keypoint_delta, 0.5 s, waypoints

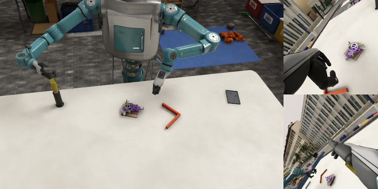R -414 846 993, 98 0 18, 18 0 -98, 0, tips 64 96 79, 23 81 105, 5 84 111. L 126 979 959, 0 100 1, 42 -1 91, 9, tips 18 -29 107, 18 -64 108, 7 -43 74. Base. Camera 1876, 3 72 69, 100 -4 0

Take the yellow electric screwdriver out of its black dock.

R501526499499498501499498501t500500500i500500500m500499500 L500500500502500504498500496t500500500i500500500m500500500 B500500500
